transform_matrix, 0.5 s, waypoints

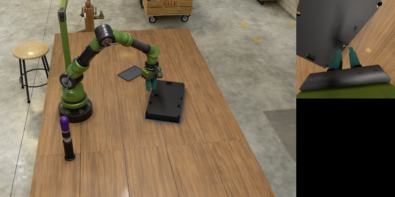R 396 59 846, 0 0 -100, -86 -50 0, 25. Camera 143 -1389 1902, 13 78 -61, 99 -14 3
matrix: 0.502 -0.865 0.002 0.396 -0.865 -0.502 0.004 0.059 -0.002 -0.004 -1.000 0.846; gripper: 0.025

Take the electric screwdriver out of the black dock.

matrix: -0.035 -0.999 0.004 0.360 -0.999 0.035 0.035 -0.005 -0.035 -0.003 -0.999 0.927; gripper: 0.072
